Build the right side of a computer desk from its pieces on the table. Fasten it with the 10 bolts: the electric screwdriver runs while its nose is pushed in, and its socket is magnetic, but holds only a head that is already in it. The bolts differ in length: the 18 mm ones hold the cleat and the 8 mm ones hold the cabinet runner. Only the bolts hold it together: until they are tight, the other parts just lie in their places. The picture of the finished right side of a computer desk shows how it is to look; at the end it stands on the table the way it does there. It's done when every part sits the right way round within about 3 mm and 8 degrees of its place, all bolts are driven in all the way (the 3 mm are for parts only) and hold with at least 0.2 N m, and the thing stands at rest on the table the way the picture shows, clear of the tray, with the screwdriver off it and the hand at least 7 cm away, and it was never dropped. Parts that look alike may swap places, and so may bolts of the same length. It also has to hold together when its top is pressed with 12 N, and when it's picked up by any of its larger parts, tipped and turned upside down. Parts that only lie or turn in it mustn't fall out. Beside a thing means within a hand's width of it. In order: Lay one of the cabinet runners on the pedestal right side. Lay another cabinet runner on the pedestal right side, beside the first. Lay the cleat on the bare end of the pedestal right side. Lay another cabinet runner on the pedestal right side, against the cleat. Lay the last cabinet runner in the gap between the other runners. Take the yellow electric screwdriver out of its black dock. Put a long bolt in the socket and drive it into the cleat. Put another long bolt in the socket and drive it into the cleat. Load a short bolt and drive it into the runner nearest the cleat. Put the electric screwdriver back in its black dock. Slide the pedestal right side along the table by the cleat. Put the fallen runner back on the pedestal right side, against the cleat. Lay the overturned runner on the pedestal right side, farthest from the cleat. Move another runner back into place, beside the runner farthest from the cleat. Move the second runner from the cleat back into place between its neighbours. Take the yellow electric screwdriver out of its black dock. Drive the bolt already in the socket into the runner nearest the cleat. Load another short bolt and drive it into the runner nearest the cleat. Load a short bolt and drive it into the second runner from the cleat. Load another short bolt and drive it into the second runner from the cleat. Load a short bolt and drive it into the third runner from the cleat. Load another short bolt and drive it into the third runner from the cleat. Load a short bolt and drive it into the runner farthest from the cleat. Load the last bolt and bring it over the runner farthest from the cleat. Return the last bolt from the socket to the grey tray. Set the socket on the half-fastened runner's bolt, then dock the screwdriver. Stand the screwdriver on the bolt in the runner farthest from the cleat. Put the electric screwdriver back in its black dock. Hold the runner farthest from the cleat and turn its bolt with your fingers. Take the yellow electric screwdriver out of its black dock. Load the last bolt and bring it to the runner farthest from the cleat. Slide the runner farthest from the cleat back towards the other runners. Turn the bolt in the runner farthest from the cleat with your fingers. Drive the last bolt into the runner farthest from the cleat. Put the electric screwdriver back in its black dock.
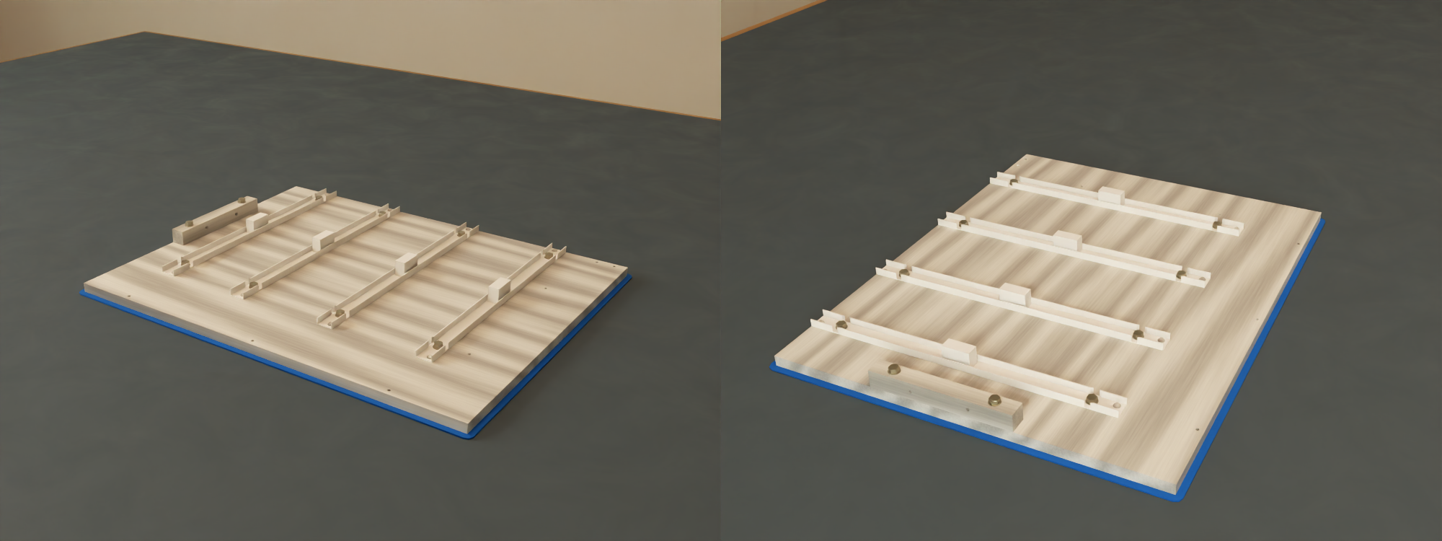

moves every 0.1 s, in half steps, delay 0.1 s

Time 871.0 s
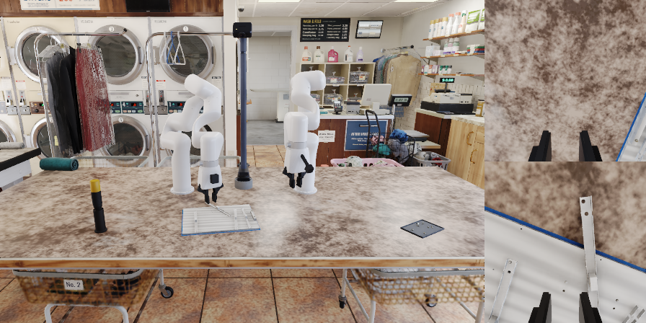C516 R466641597500600500583500555026e449525686 L556617578500600500408500461026e578516675

R514506524500488500500
R505504512
hold
hold
hold
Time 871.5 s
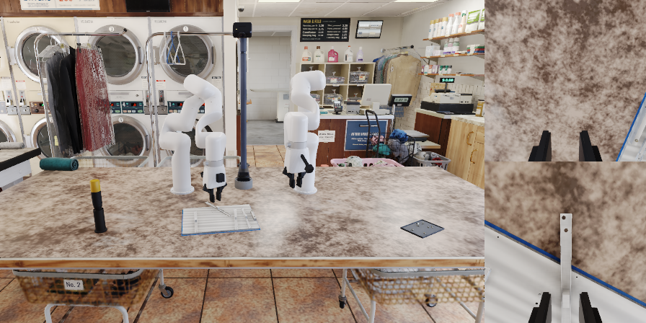C516 R468642602500600500579500561026e448525688 L556617578500600500408500461026e578516675

hold
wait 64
R500506500
R502522500
R500536500
R500536500e500486452
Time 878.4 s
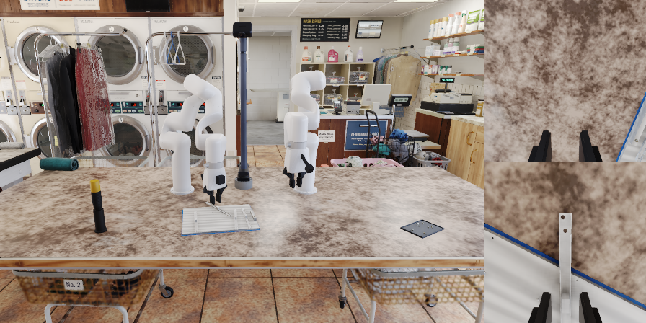C516 R469646601500600500579500561026e448524686 L556617578500600500408500461026e578516675

R500528500
R502516500
R502508500
hold
hold
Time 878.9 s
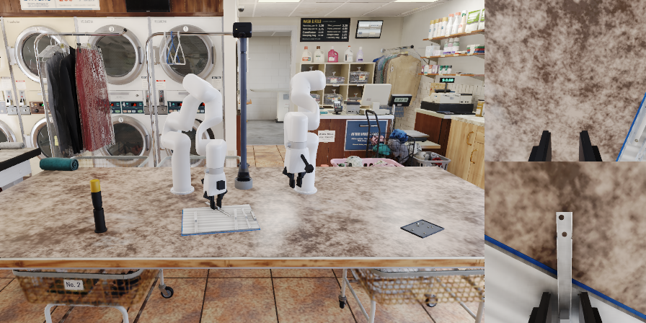C516 R469651601500600500579500561026e448522678 L556617578500600500408500461026e578516675

R500500500500500500474
hold
hold
R500500500
hold
hold
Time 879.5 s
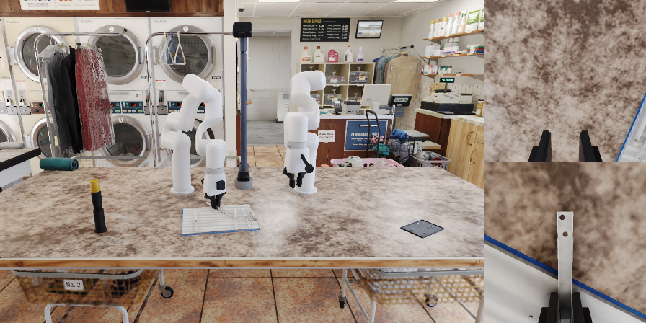C516 R469651601500600500579500561011e448522678 L556617578500600500408500461026e578516675

hold
hold
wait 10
R500498500
R498484500
R499466498
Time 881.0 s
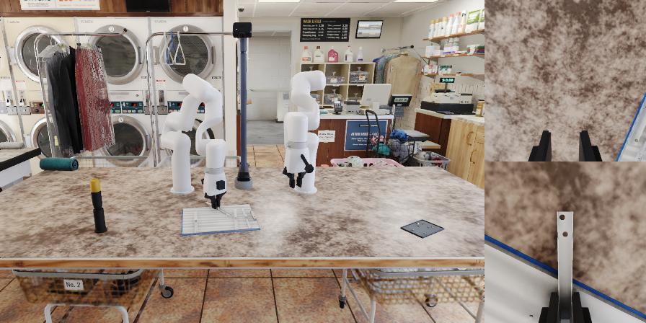C516 R469650601500600500579500561011e448522678 L556617578500600500408500461026e578516675

R500460477502510500500
R501464455502524500500
R499474438502532500500e521500464
R498486434500534500500
R499494440500530500500
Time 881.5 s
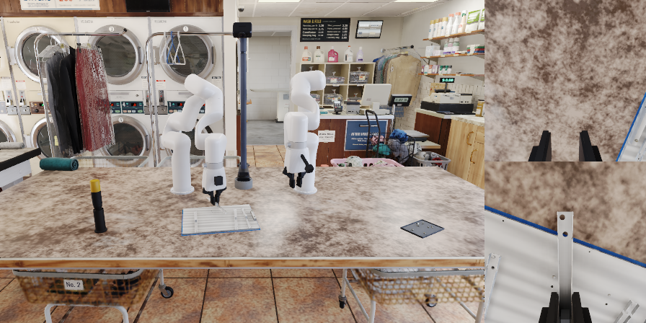C516 R468642591500600501589500546011e451524679 L556617578500600500408500461026e578516675

R501498449498526500500
R498500450498526500500
R499502446498528500500
R501502455500522500500
R500504467500516500500
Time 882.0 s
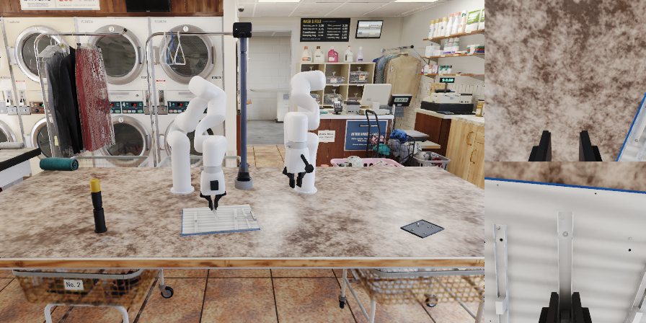C516 R468642577500600501598500521011e458526667 L556617578500600500408500461026e578516675

R499502481498510500500
hold
hold
hold
hold
hold
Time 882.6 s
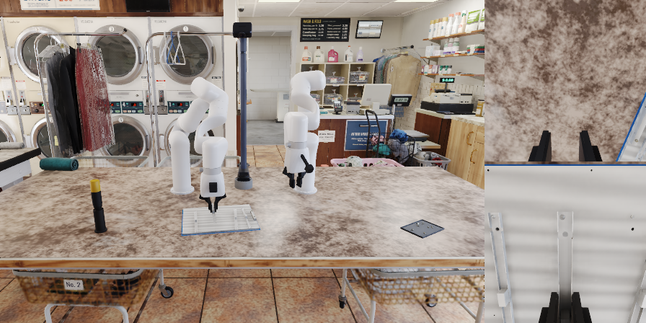C516 R468642573500600500599500515011e461528664 L556617578500600500408500461026e578516675

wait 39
R500512500
R500530500
R500536500
R500532500498500500500
R500524500
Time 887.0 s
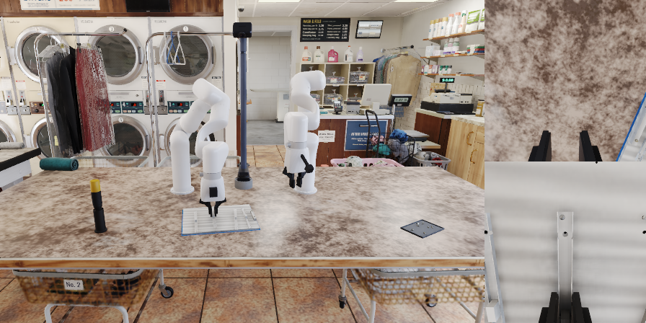C516 R468648573500600500599500515011e463530662 L556617578500600500408500461026e578516675

R500516502
R500508500
R500508500
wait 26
R500506502
hold
hold
hold
hold
hold
hold
hold
hold
R500504502
R500502502500500500514
R500502502500500500511
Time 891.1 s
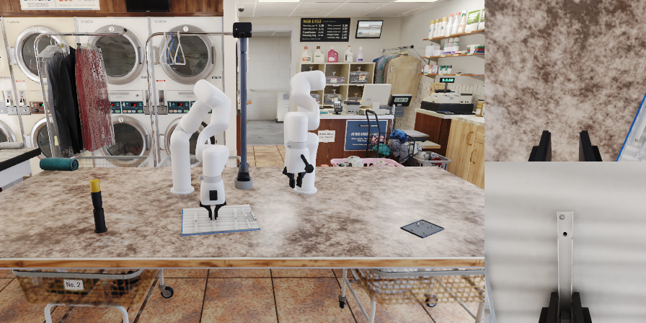C516 R468651573500600500599500515011e465531660 L556617578500600500408500461026e578516675

hold
hold
hold
hold
hold
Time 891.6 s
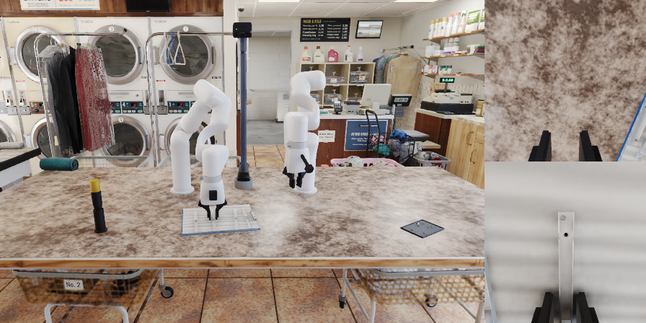C516 R468651573500600500599500515022e465531660 L556617578500600500408500461026e578516675

hold
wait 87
R502492500 L509496506500494502540
R502472500 L522492518502480507540
R500456498500496500505 L540484531505464512540
R502454499500486500500 L555478545506450516540
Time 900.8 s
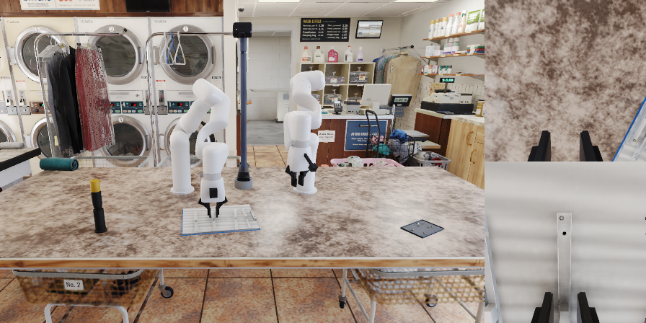C516 R468647573500600499599500516022e463530661 L560616581496600501412497452031e578516678

R508464500500476500504 L565472553508440518540
R511480499500468500500 L570472559512436519540
R511492499502458500500 L568474558515436520536
R515496498502448500500 L567476560517436521500
R515498498500444500500 L567474560520438519500
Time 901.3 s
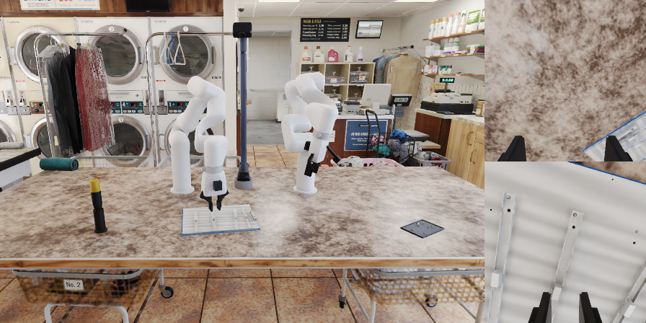C516 R470640573500600500590500544026e458526663 L577608596478597503454492412075e575523696

R515500498500446500500 L567476560524438518500
R513498497500448500500 L565476562528438519500
R515498498500448500500 L562476563531440518500
R515500498500448500500 L562476563531442518500
R517500498500446500500 L560478565533444517500
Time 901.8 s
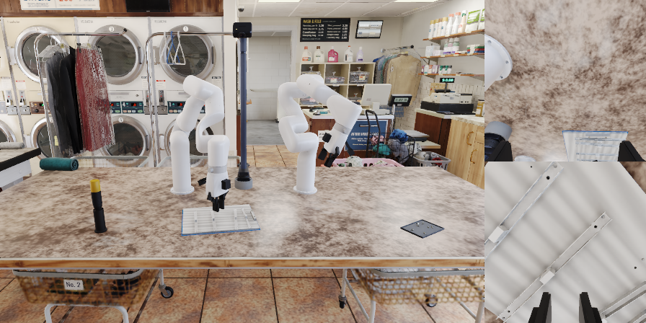C516 R474640572500600500556500583026e454523660 L594602613458591505511510401089e566526699

R515500498500446500500 L558478564537446518500
R515500498500450500500 L557478568541446519500
R513498497500452500500 L555478569543446517500
R515500498500448500500 L553480569544448515500
R515500498500444500500 L551482569544452515500
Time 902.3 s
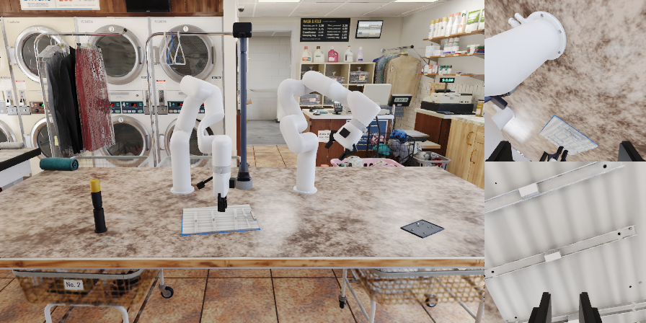C516 R479640571500600500504500600026e451522656 L611595633439579507556549433089e566521686

R515500498500448500500 L544484565544458515500
R513500497500452500500 L539486559540464514500
R515502500500450500500 L531488549532472510500
R515502498500448500500 L527488548532474510500
R515502498500444500500 L532486562542468513500
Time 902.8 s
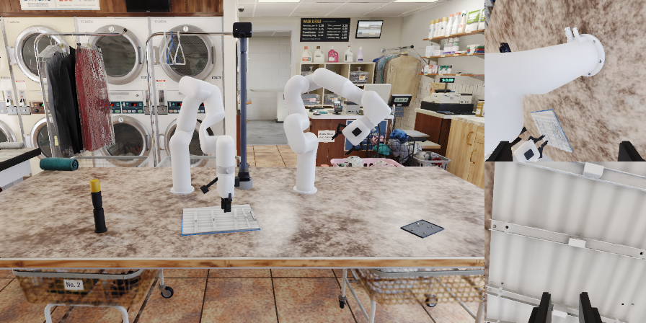C516 R483640571500600500461500592026e450522653 L619592647428569509565571471089e572517678

R515500498500446498500 L533486572548464514500
R515500500500450498500 L534484577552462515500
R513502497500452500500 L534484579556464516500
R517504498500446500500 L535486583560466515500
R515502498500446500500 L531486580558470515500
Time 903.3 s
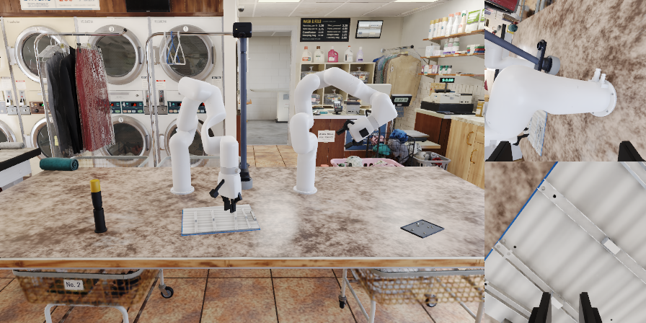C516 R487641571500600500421500561026e449522651 L628588667416554511554579529089e586515669

R515502498500448500500e507504498 L530486584560470515500
R515502498500448500500 L527488587562472516500
R515504498500442500500 L526488585562476516500
R513502497500444500500 L526488585563480514500
R512504501500458500500 L526490587564484514500
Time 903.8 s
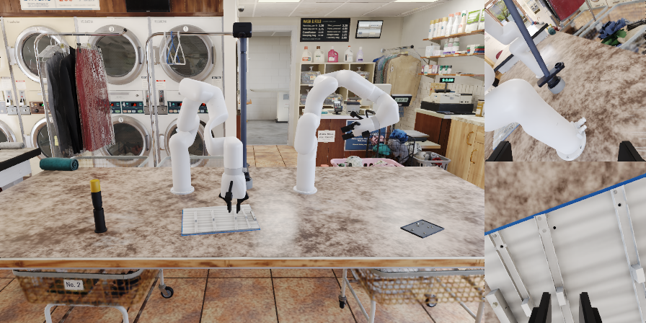C516 R491642570500600500401500513026e451523649 L636584690407535512530552580089e605518662

R506502500500474498500 L524492586563486514500
R504500499500488498500 L521492580559486513500
L518492566549490510500
R502500500500500500500 L513496547535494509500
L508498527519498505500
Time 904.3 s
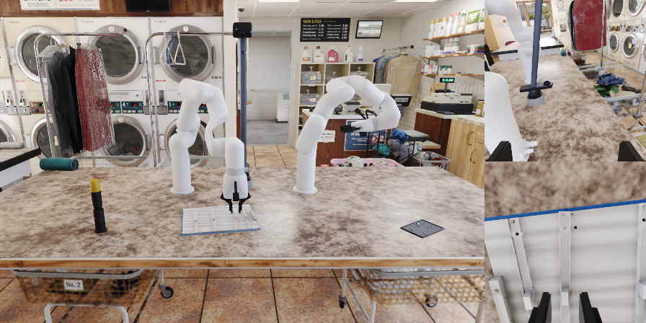C516 R493642570500600500400500496026e450524648 L642582711402518513514506599089e623526659

hold
L502500500502502500500
hold
hold
hold
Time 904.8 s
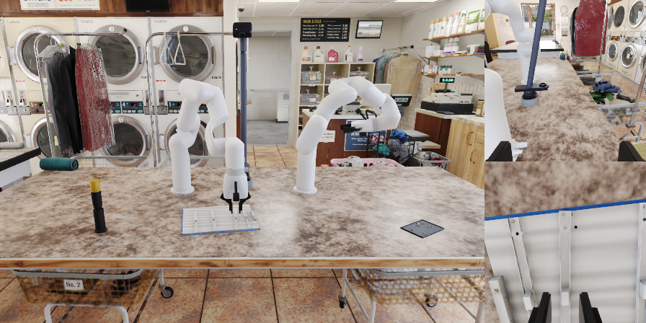C516 R493642570500600500400500496026e451524648 L642581713402516513513500599089e626528659

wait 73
R500504500
R500516500
R500526500
R500532500
R499528498
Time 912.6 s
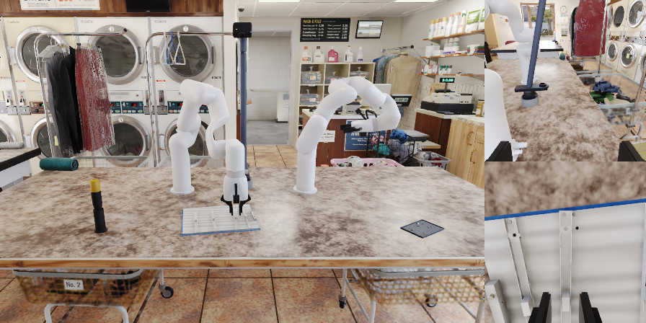C516 R493645570500600500400500496026e452525647 L642581713402516513513500599089e626528659

R500524500
R500514500
R500508500
R500504498
R502504500
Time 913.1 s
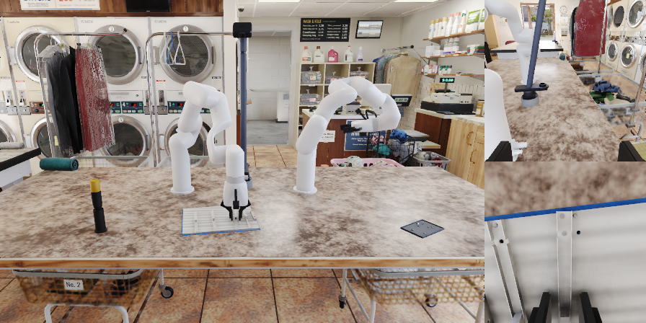C516 R493650570500600500400500496026e455527645 L642581713402516513513500599089e626528659

hold
R500500500
R500500500500500500474
hold
R500500500
hold
